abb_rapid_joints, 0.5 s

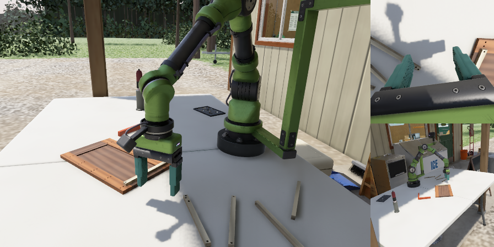R joints -54 33 -18 101 -2 56 142, 332 276 58, 0 -1 -100, 79 -61 0, 74. Camera 393 787 382, -22 -92 -33, -97 22 2
MoveAbsJ [-54.0,32.7,-18.1,101.2,-2.3,56.3,142.5], vmax, fine, tool0;
g_MoveTo 73.9;

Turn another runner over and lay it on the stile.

MoveAbsJ [-54.5,36.1,-10.2,93.8,-7.9,59.7,145.3], vmax, fine, tool0;
